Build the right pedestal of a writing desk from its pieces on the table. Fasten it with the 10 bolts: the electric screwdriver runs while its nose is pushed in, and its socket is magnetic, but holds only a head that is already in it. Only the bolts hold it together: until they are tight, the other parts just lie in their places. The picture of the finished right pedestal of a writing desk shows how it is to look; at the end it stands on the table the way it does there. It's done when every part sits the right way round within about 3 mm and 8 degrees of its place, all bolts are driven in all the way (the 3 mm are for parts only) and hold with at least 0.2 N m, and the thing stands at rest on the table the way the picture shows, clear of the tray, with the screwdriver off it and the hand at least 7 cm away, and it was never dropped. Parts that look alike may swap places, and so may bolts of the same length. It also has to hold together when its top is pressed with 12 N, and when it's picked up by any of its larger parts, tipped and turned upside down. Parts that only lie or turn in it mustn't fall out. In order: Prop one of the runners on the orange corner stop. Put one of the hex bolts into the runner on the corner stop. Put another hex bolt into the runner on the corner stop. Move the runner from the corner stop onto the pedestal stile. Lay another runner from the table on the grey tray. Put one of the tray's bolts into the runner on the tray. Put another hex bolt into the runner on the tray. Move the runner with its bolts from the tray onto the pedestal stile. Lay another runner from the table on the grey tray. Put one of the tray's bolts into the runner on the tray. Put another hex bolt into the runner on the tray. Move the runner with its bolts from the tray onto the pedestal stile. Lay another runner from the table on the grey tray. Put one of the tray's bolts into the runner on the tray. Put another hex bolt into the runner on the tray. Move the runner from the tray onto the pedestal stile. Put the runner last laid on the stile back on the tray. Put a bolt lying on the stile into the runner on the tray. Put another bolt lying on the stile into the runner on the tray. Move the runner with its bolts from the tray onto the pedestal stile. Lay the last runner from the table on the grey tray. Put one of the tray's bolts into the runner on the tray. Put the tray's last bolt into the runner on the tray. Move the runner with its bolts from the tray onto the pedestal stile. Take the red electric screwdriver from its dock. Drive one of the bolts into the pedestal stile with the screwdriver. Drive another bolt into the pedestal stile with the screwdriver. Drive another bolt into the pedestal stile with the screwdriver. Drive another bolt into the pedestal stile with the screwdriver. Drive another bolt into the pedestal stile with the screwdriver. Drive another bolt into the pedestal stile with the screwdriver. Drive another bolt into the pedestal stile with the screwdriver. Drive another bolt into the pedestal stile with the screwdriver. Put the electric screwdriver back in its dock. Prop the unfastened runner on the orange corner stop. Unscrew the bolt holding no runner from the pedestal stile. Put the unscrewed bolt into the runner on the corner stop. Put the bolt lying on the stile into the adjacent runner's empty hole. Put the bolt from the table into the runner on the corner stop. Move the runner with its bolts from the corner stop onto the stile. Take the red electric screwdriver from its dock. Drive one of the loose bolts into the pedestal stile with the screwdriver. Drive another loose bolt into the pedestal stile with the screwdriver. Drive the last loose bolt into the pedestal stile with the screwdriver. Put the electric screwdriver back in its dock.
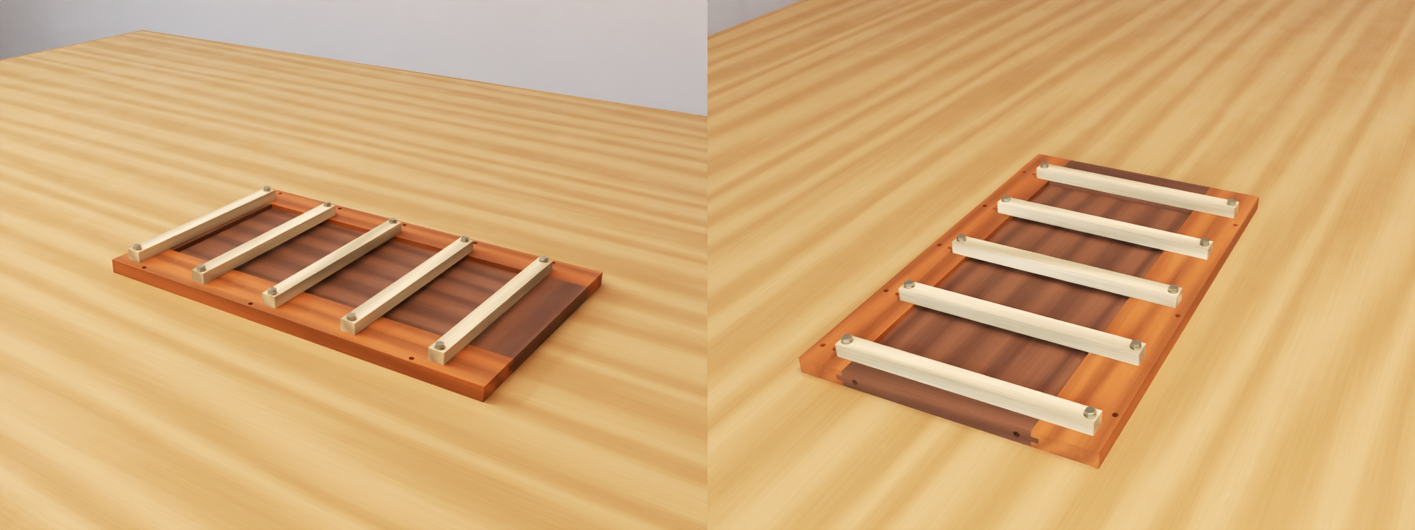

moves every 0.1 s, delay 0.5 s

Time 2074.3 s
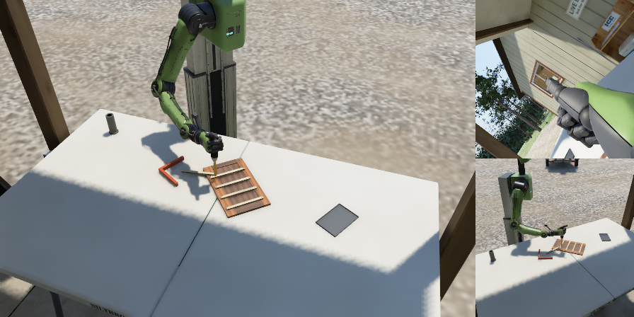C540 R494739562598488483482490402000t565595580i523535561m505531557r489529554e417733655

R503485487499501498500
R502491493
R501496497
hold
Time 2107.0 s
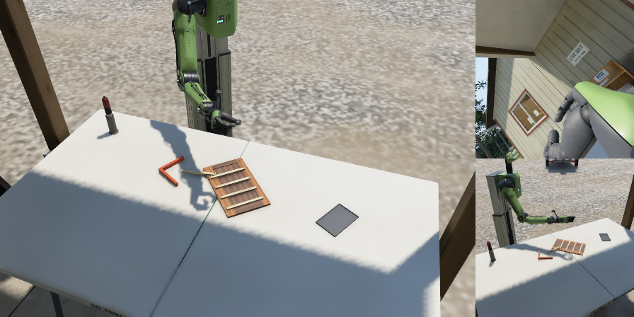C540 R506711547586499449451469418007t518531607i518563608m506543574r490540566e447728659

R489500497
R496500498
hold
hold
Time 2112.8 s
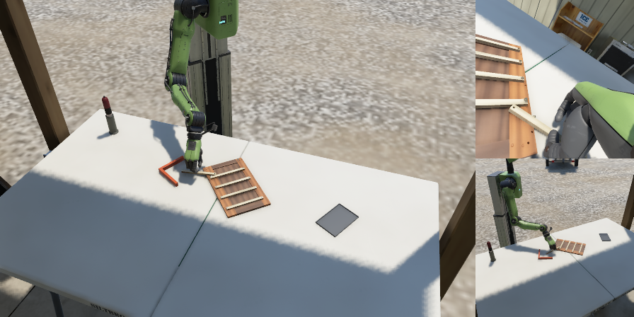C540 R458789575508600495473497404007t518531607i518563608m506543574r490540566e430733669

R500501500
hold
hold
hold
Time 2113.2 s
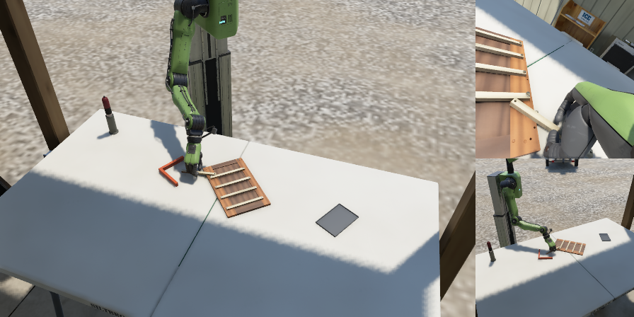C540 R458794575508600496474498403007t518531607i518563608m506543574r490540566e432733669

hold
hold
R500501499
hold
R500501500
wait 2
R500500500
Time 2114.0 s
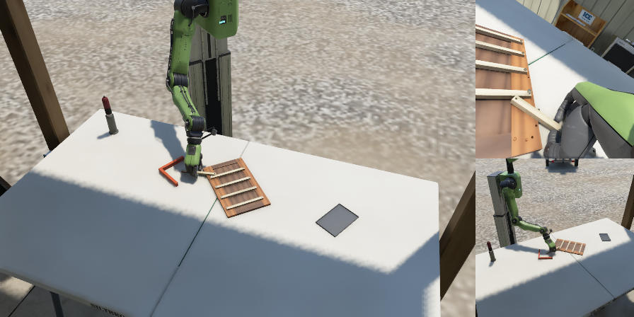C540 R458795575508600496474499403007t518531607i518563608m506543574r490540566e432733668

hold
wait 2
Rt500502500i500498500
Rt500505500i501495500
hold
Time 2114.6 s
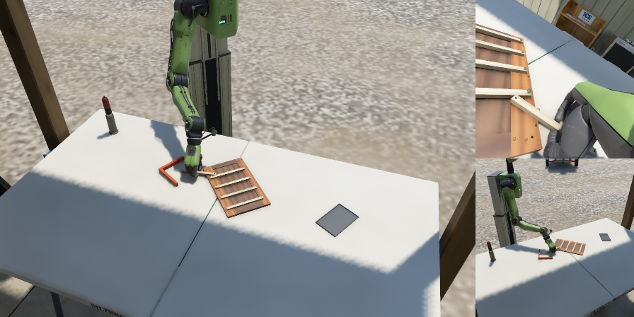C540 R458796575508600496474499403007t518531607i518563608m506543574r490540566e432733668

Ri501495500
Rt500499500i500499500
Rt500499498i500498498m500501499r500500499
Rt500501498i500497498m500500497r500500497
Rm500500497
Rt500503499i500497499m500500497r500500497
Rt500503499m500500497r500500497
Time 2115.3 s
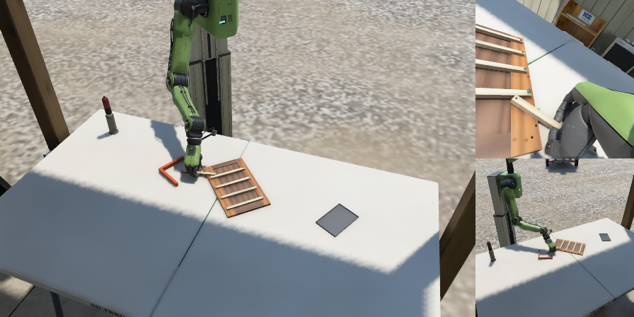C540 R458796575508600496474498403001t518535607i519558609m506543574r490540566e432733668

Ri500497499m500500497
Rt501503499m500500497r500500497
Rm500500497
Rt501504499i501496499m500500497r500501497
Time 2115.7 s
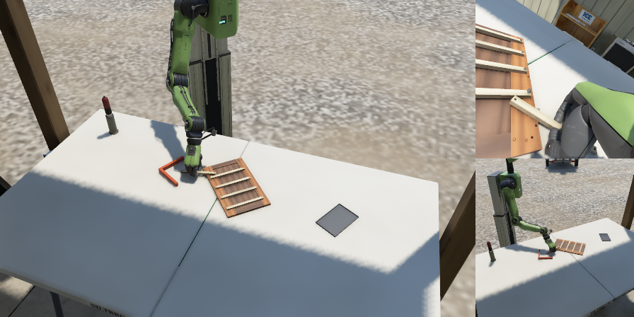C540 R458796575508600496474499403001t518534606i519557607m506543571r490540563e432733668

Rt500504499m500501498
hold
R500499500r500501499
R500494500i500496498
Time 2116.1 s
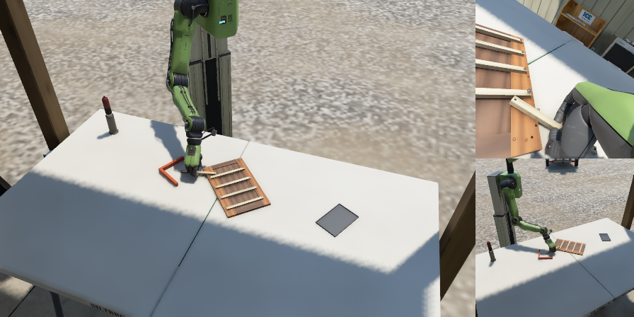C540 R458796575508600496474499403001t518535606i518557608m507544567r490541560e432733668

R500488500
R500485500500501501500
R501486500
R501491500
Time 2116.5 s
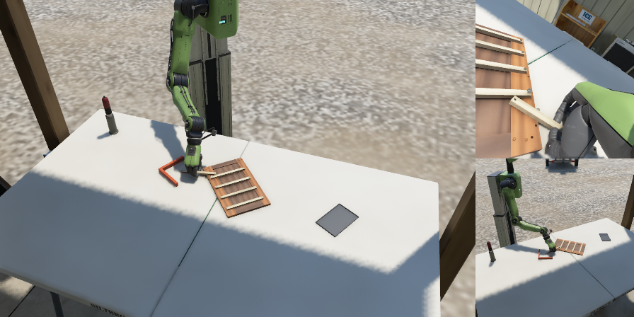C540 R458796575508600496474498403001t518535606i519557608m507544565r490542557e432733668

hold
hold
hold
hold
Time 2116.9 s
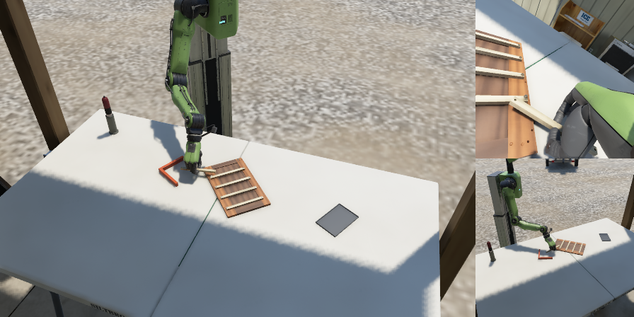C540 R458790575507600496473498404001t518535606i518557608m507544565r490542557e430733668

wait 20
Ri501496497
hold
hold
Rt501503499
hold
hold
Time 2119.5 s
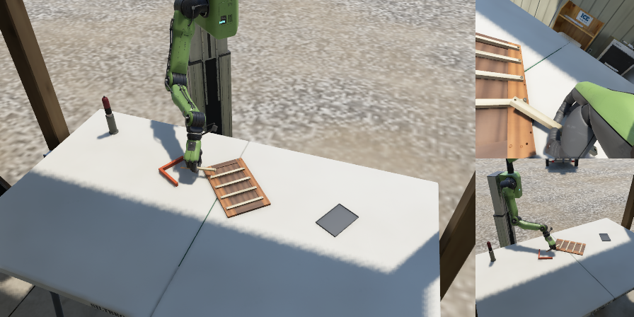C540 R458789575507600496473498404001t518535606i518557608m507544565r490542557e430733668

hold
hold
hold
hold
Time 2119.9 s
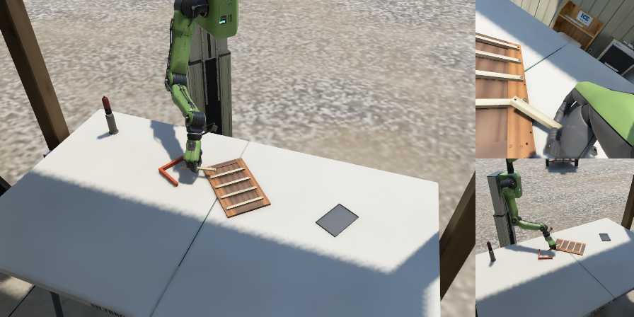C540 R458789575507600496473498404001t518535606i519557608m507544565r490542557e430733668

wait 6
Rt500504499
hold
hold
hold
hold
hold
R500498500499500500500
R500490500498499501500
R500480500496498501500
R501471500493498499500t500503498
R502468499490498497500
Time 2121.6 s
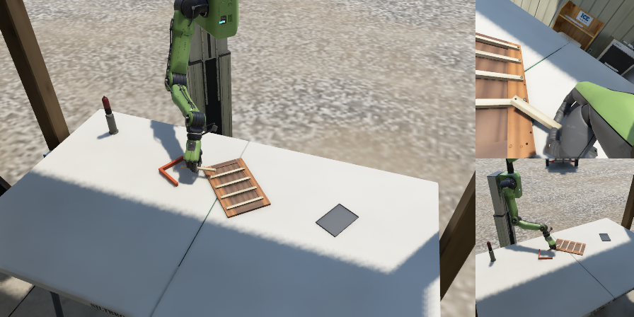C540 R458789575507600496473498404001t518535607i519557608m507544565r490542557e430733668

R503473497487498493500
R503480495486499489500
R503486494487500487500
R503490494488500486500t500504499
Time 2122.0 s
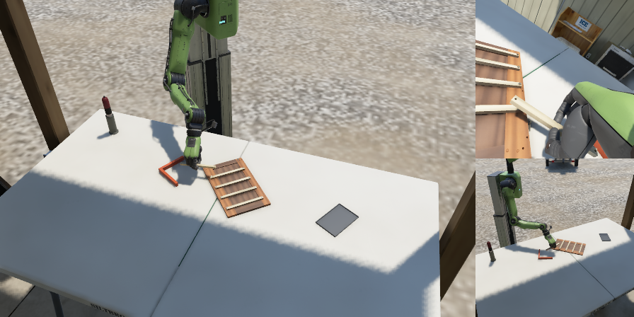C540 R458781574507599490475492404001t518535606i519557608m507544565r490542557e426733670

R503495495490500485500
R502497495491500484500
R502500495493501483500
R503501495494501482500
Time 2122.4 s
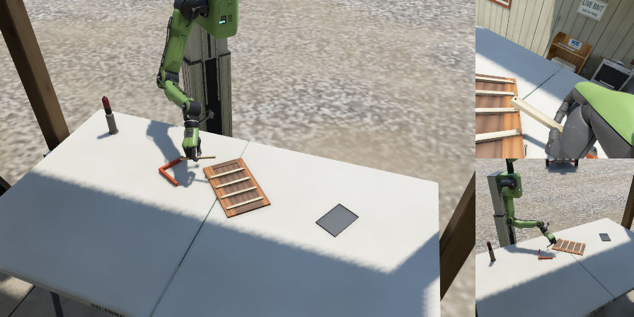C540 R460771572521593471474477406001t518535606i519557607m507544565r490542557e418732674

R503501495495501482500
R503500495496502482500i501496498
R503500495497502482500
R503500496498502482500
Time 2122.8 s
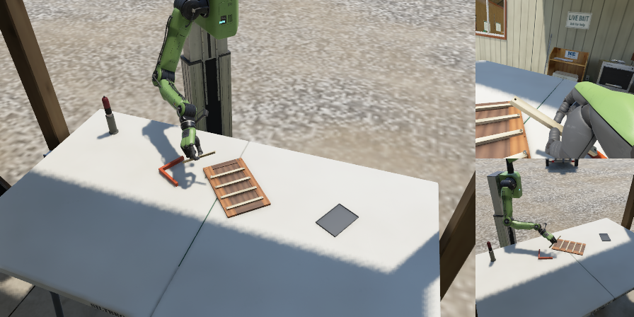C540 R462769569542581459467471410001t518535606i519557607m507544565r490542557e414732677

R503501497499502482500
R503501496499502482500
R503501496499502482500
R503501496500502482500
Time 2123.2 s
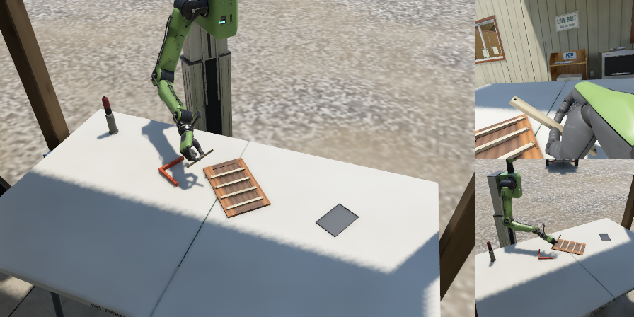C540 R464769567561564454458477412001t518535606i519557608m507544565r490542557e414732677

R503500496501502484500
R502500497501502486500
R502501499501501489500
R502500499501501493500
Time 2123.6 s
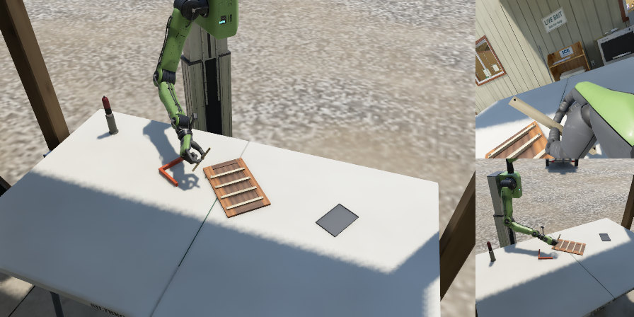C540 R466768565574547451452486413001t517535606i519557608m507544565r490542557e416732677

hold
R500499500500500499500
R500500500
hold
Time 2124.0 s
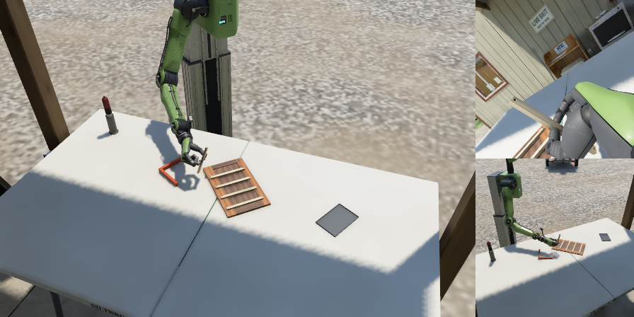C540 R467768564582528450448500415001t517535606i519557608m507544565r490542557e419733675

hold
hold
Rt501504498
hold
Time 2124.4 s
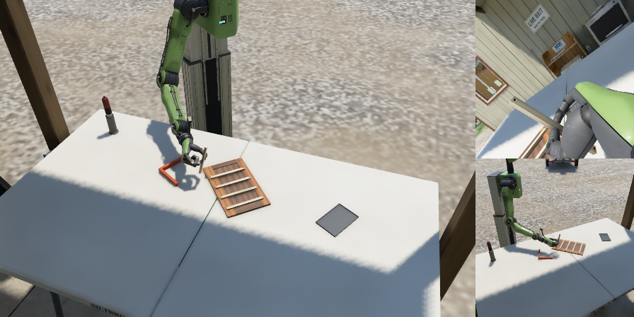C540 R467768564582526450447502415001t517535606i519557608m507544565r490542557e420733675

hold
hold
hold
hold
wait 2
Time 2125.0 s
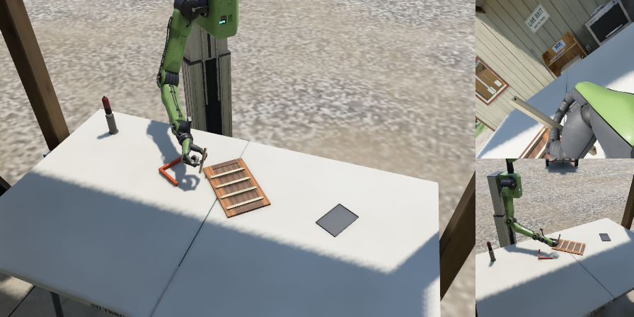C540 R467768564582526450447502415000t518535606i519557608m507544565r490542557e420733675

hold
hold
hold
hold
hold
hold
hold
Rt501503499
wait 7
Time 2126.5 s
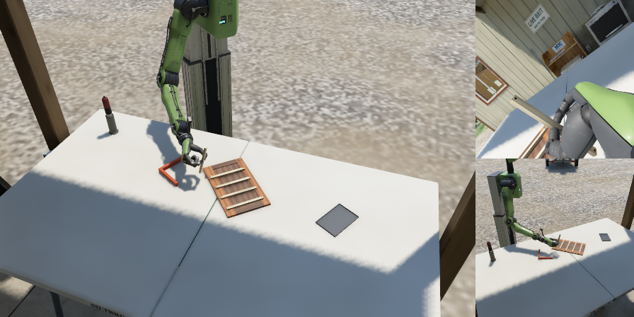C540 R467768564582526450447502415001t518535606i519557608m507544565r490542557e420733675

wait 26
Rt500504498
hold
hold
hold
Rt500503499
hold
hold
hold
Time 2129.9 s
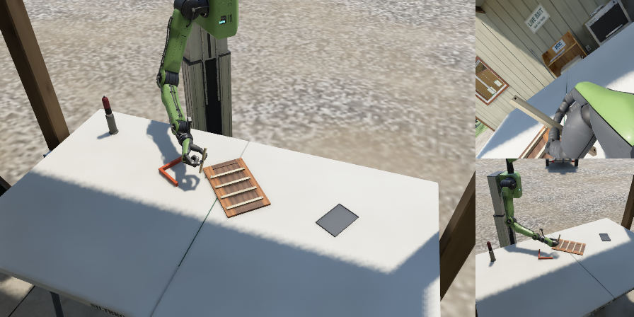C540 R467768564582526450447502415000t518535606i519557608m507544565r490542557e420733675

hold
hold
hold
hold
hold
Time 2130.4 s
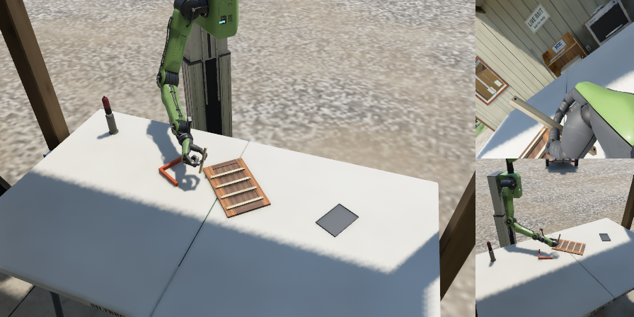C540 R467768564582526450447502415001t518535606i519557608m507544565r490542557e420733675

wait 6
Ri500496499
hold
hold
Rt501504498
hold
hold
Ri501496498
hold
hold
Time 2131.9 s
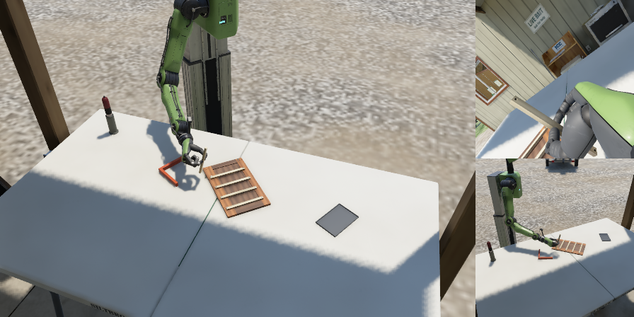C540 R467768564582526450447502415001t518535606i518556608m507544565r490542557e420733675

hold
hold
hold
hold
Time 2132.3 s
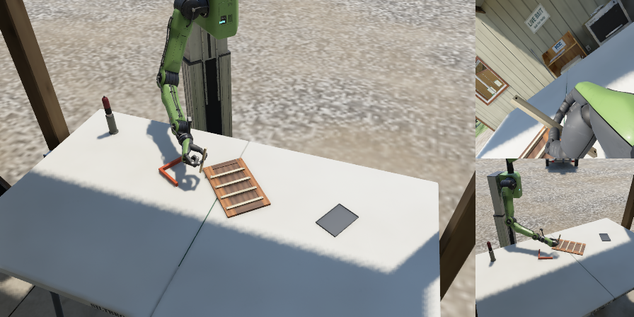C540 R467768564582526450447502415000t518535606i519556608m507544565r490542557e420733675

R497500500500500501500t500503499
R491500499502501503500
R483499497504503506500
R476499496507505509500
R471499496508507511500
R468498496509508512500
R469498497510509513500
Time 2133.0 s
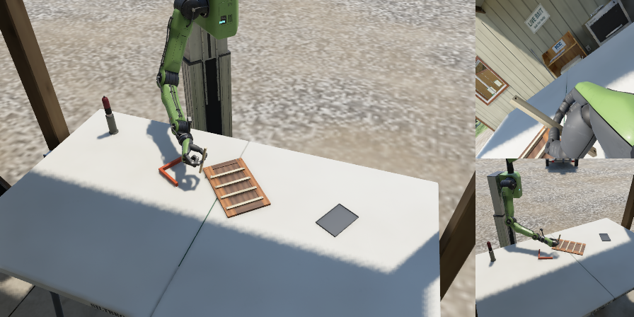C540 R466768564582527450447502415001t518535606i519556608m507544565r490542557e418733675

R472499498511510512500
R474499498510511511500
R475499498510512510500i500496497
R476499498511513508500
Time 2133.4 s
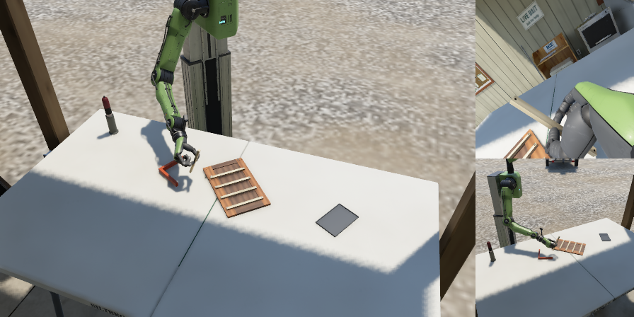C540 R455768562573543447440503420001t518535606i519556608m507544565r490542557e410729675

R477499499511514507500
R479499500511514507500i501496498
R480499500511514506500
R480499501510514505500
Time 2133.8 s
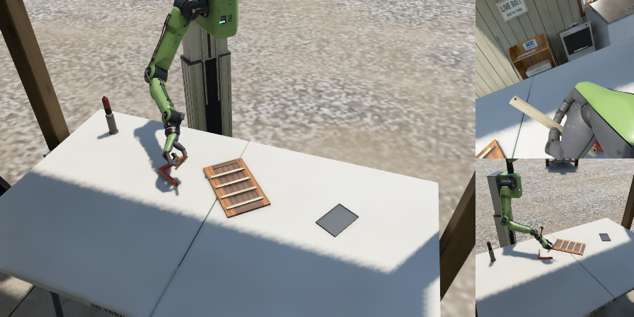C540 R441769561555563445428503431001t518535606i519556608m507544565r490542557e406725673

R480499501510515504500
R479500501511516503500
R479501501511516502500
R479501501510515502500
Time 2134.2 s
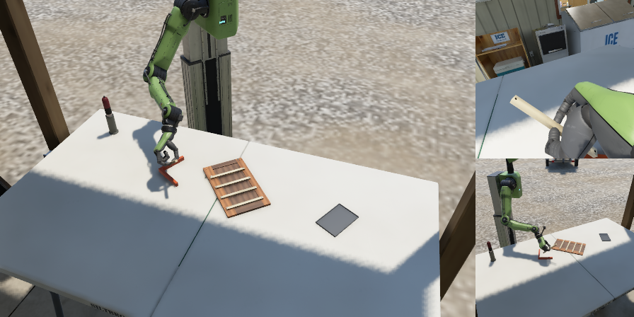C540 R432769561538575446416504446001t518535606i519556608m507544565r490542557e407724670

R477501501509514502500
R478501502507512502500
R482501502505509501500
R488501502503506501500
